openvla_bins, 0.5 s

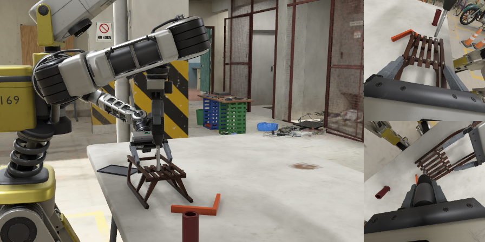R -72 -6 1162, 1 99 16, 2 -16 99, 37. L -94 130 1315, 31 64 -70, -93 6 -35, 103. Base. Camera 447, 0 -99 -16

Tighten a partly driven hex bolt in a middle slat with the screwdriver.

137 133 131 128 128 128 63 128 128 128 128 128 128 239 128 128 128
